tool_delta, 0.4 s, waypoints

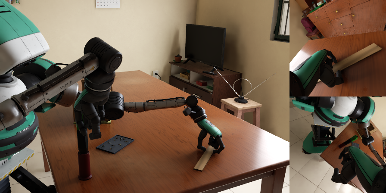R -133 314 653, 10 98 -17, -53 20 82, 20, tips 16 22 106, 17 72 107, 6 43 74, -10 41 66, -21 39 60. L 263 585 1084, -9 98 -17, -89 0 46, 16, tips 17 -26 106, 17 -68 107, 6 -45 63, -10 -43 56, -22 -42 51. Base. Camera 582, 0 30 95, 100 0 0

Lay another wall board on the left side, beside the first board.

R500500500500500500499t500500500m500500499r500500500l500500499 L509500461500500500484t501492497i501509497m500500500r500500500l501501501 B500500500
